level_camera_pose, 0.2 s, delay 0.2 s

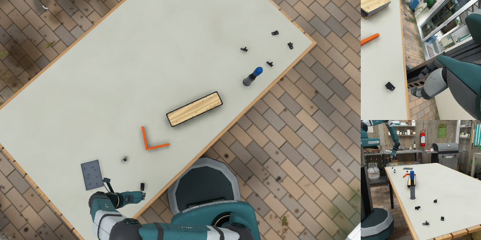R -198 1211 -225, 1 99 -15, 100 -1 2, 20, tips 15 22 124, 15 70 125, 6 44 74. Base. Camera 1386, 1 99 11, 100 -1 0
R450803194501599485600499502020t500500500i500500500m500500500 B500500500

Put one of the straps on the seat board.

R450818194501599485600500502019m500500499
